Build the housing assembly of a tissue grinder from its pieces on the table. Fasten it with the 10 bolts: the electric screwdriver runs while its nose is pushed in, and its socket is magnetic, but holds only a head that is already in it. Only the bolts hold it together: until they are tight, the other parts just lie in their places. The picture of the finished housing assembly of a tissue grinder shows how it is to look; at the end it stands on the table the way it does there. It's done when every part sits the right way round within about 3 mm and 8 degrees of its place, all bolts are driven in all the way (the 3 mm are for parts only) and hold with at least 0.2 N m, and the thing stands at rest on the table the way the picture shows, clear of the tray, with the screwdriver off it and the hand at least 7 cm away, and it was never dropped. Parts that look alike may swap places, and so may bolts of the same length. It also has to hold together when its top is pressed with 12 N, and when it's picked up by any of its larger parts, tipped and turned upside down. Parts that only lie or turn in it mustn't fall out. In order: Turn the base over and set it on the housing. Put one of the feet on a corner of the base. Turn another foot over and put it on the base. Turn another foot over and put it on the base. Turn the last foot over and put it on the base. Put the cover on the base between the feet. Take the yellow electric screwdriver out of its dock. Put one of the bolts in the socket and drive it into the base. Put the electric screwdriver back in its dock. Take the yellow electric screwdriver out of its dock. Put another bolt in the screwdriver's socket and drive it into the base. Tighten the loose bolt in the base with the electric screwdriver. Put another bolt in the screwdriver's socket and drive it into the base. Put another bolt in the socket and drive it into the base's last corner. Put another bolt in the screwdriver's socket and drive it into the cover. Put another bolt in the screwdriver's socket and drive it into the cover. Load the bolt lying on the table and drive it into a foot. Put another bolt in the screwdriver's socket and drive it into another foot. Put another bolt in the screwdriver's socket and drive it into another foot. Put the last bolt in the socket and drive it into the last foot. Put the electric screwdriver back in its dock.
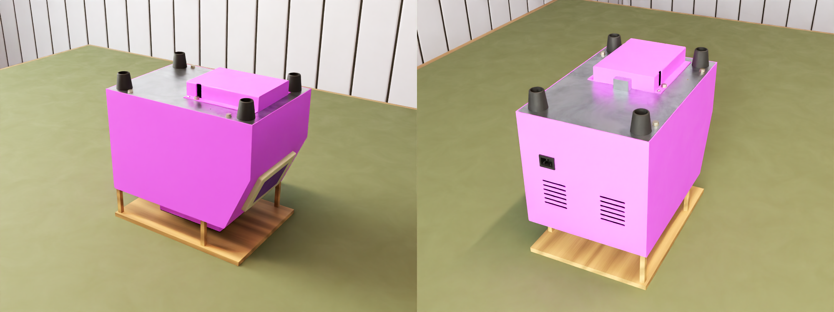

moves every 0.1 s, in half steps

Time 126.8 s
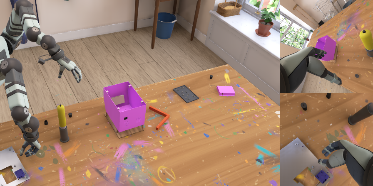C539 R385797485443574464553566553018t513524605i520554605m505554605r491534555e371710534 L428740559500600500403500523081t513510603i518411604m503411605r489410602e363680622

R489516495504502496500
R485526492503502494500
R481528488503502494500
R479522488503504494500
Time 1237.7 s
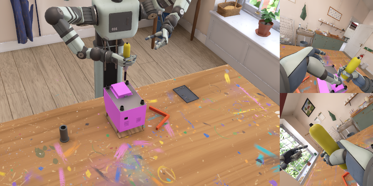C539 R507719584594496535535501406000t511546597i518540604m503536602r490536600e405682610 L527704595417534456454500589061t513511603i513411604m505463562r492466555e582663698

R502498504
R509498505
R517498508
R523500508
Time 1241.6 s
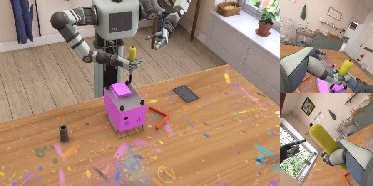C539 R514724586594496535535502406000t511546597i518540604m503536602r490536600e412686606 L527704595417534456454500589061t513511603i513411604m505463562r492466555e582663698

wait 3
R498498504
hold
R498500502
R498500502
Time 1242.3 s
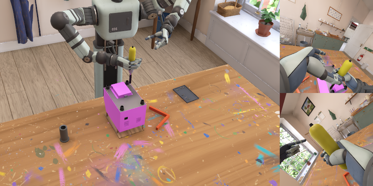C539 R514725586594496535535502406000t511546597i518540604m503536602r490536600e412686606 L527704595417534456454500589061t513511603i513411604m505463562r492466555e582663698

R498502502
R498504502
hold
hold
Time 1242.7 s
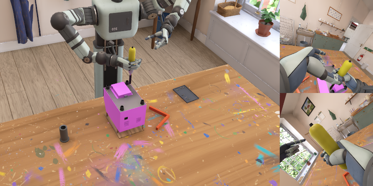C539 R514725586594497535535501406000t511546597i518540604m503536602r490536600e412687606 L527704595417534456454500589061t513511603i513411604m505463562r492466555e582663698

hold
hold
hold
hold
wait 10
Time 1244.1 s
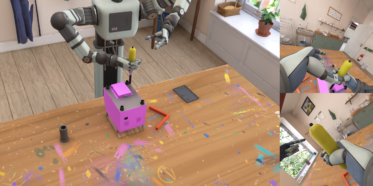C539 R514725586594497535535501406000t512546597i518540604m503536602r490536600e412686606 L527704595417534456454500589061t513511603i513411604m505463562r492466555e582663698

hold
hold
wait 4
R500498502
R500496502
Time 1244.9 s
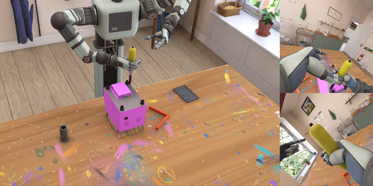C539 R514725586594497535535501406000t512546597i518540604m503536602r490536600e412686606 L527704595417534456454500589061t513511603i513411604m505463562r492466555e582663698

R498496502
R498496502
hold
hold
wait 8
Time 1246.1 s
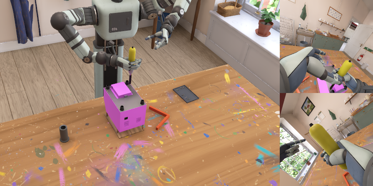C539 R514725586594496535535502406000t511546597i518540604m503536602r490536600e412686606 L527704595417534456454500589061t513511603i513411604m505463562r492466555e582663698

R498496504
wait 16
R498500502
hold
R498500502
hold
R500500500
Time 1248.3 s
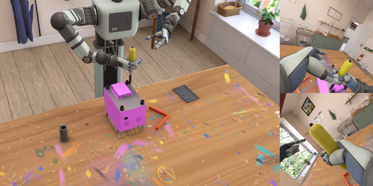C539 R514725586594496535535501406000t511546597i518540604m503536602r490536600e412686606 L527704595417534456454500589061t513511603i513411604m505463562r492466555e582663698

hold
R502498498
hold
R498498502
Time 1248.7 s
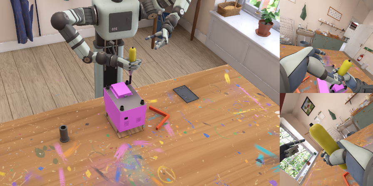C539 R514725585594497534535502406000t512546597i518540604m503536602r490535600e412686606 L527704595417534456454500589061t513511603i513411604m505463562r492466555e582663698

R499498506
R497498508
hold
R499496506
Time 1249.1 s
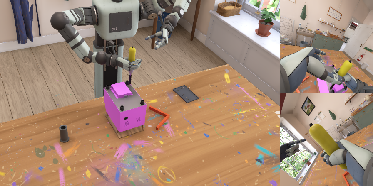C539 R514725586594497535535501406000t511546597i518540604m503536602r490535600e412686606 L527704595417534456454500589061t513511603i513411604m505463562r492466555e582663698

hold
R500498502
R500498500
R500496500
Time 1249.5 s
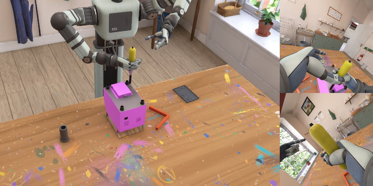C539 R514725586594497535535502406000t511546597i518540604m503536602r490535600e412686606 L527704595417534456454500589061t513511603i513411604m505463562r492466555e582663698

R500496500
R502498500
R502500500
R500500502r500499500
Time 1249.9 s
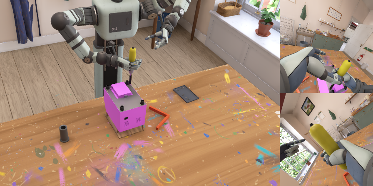C539 R515725585594497535535502406000t512546597i518540604m503536602r491535600e413687606 L527704595417534456454500589061t513511603i513411604m505463562r492466555e582663698

R498500504
R497498506
R497498506r501498499
R499498506
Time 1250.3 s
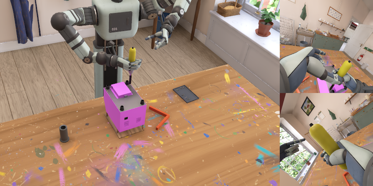C539 R514726586594496534535502406000t511546597i518540604m503536602r490536601e412687606 L527704595417534456454500589061t513511603i513411604m505463562r492466555e582663698

R499500506
R500500504r500499499
R500500500
R502498498
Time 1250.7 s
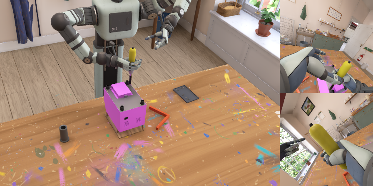C539 R514726586594496534535501406000t511546597i518540604m503536602r491535600e413687606 L527704595417534456454500589061t513511603i513411604m505463562r492466555e582663698

hold
R502498500
R500500500
R496500502
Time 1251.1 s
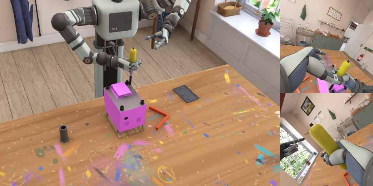C539 R515726585594497535535502406000t512546597i518540604m503536602r491535600e413687605 L527704595417534456454500589061t513511603i513411604m505463562r492466555e582663698

R494498505
hold
R498498502
hold
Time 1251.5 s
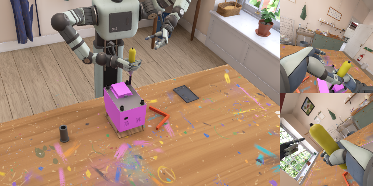C539 R514727586594496534534502406000t512546597i518540604m503536602r491535600e413687606 L527704595417534456454500589061t513511603i513411604m505463562r492466555e582663698

hold
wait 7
Rr499500500
hold
hold
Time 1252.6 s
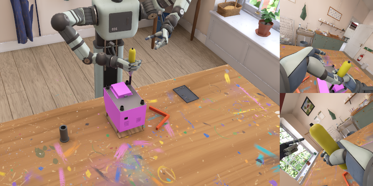C539 R514727585594496534535502406000t512546597i518540604m503536602r490536600e412688605 L527704595417534456454500589061t513511603i513411604m505463562r492466555e582663698

Rr501498500
hold
hold
hold
Rr501498499
hold
Rt505518489
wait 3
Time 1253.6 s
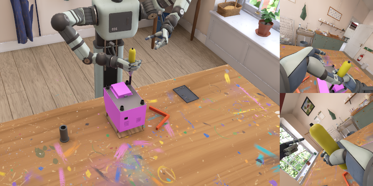C539 R514727585594496534535502406000t512546597i518540604m503536602r491536601e413688605 L527704595417534456454500589061t513511603i513411604m505463562r492466555e582663698

hold
hold
hold
hold
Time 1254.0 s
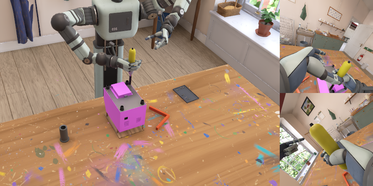C539 R514727585594496534535502406000t512546597i518540604m503536602r491536601e413688605 L527704595417534456454500589061t513511603i513411604m505463562r492466555e582663698

Lt500492502i500502501
L494500501t500489502i500505502
R498500502 L490502499t500487501i500508501
R498504502 L485504496t500489500i500510501
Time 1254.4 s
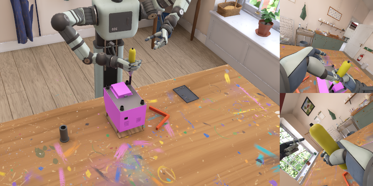C539 R514727586594496534535502406000t512546597i518540604m503536602r491536601e413688605 L526705594417534456454500589048t513500605i513417606m505463562r492466555e582663697

R498504502 L481506492t500496500i500510500
R498506502 L477508490t500497500
L475510489t500495500i500497500
R500506502r500498498 L477508488t500491500i500501501m500500498r500500498
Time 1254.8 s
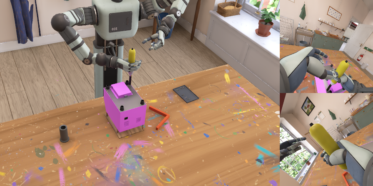C539 R514727586594497534535501406000t512546597i518540604m503536602r491536601e413688605 L522706592417534456454500589037t513494605i513425606m505463562r492466555e579662692

L477510488t500488499i500506500m500500497
Rr500499499 L477508488i500508500r500500497
Rr500501500 L477508488i500505500m500500497
R498504500 L477508488t500510501i500497499m500500503r500500502
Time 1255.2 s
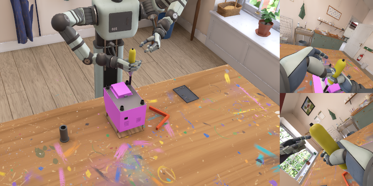C539 R514727586594497535535501406000t512546597i518540604m503536602r491535599e413688605 L517709589417534456454500589023t513483604i513431606m506463559r492466552e576661686

L477508488
L479508490r500500503
L481506492
L485506494
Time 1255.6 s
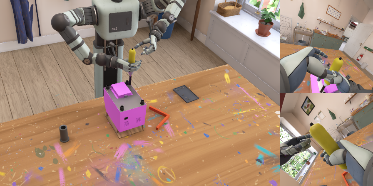C539 R514728586594497534535501406000t512546597i518540604m503536602r491536599e413688605 L512710586417534456454500589035t513493605i513427605m505463563r492466555e573661682

L491504495
hold
L498498502
Rr500501500
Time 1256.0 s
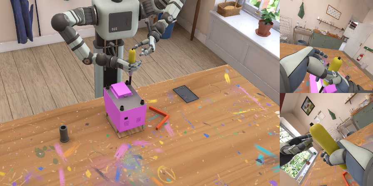C539 R514728586594497534535501406000t512546597i518540604m503536602r491536599e413688605 L511711586417534456454500589036t513494605i513427605m505463563r492466556e572661680

hold
hold
hold
hold
hold
hold
Rr500501501
hold
hold
Rr500499500
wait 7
Rr500499499
hold
hold
hold
Rt506518489r500501501
hold
hold
Rr500499499
hold
hold
hold
Rr500501501
hold
hold
Rr500499500
Rt505518489
hold
Rr500499499
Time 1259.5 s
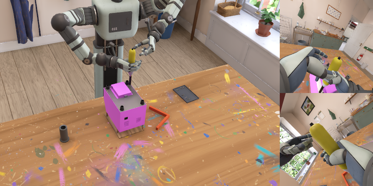C539 R514728586594497534535501406000t512546597i518540604m503536602r490537601e413688605 L511711586417534456454500589036t513494605i513427605m505463563r492466556e572661680

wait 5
Rr500500501
hold
Rr500499500
Rr500498499
hold
hold
hold
hold
Lt500499500i500503500
L496500498
L490504497t500487499i501514499m500500498r500500498
Rr501498500 L483506492t501473495i502526495m500500497
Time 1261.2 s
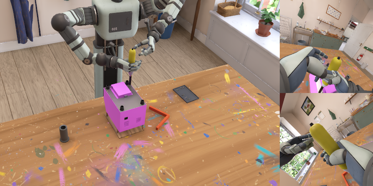C539 R514727586594497535535501406000t512546597i518540604m503536602r490536600e413688605 L510711585417534456454500589030t513490605i513433605m505463562r492466555e572661679

L479508490t499501500i499498500m499500500r500500501
L479508490i499488501m500500502r500500501
L479508492t499514501i498483502m500500502r500500501
Rr500498499 L485504494i500494500
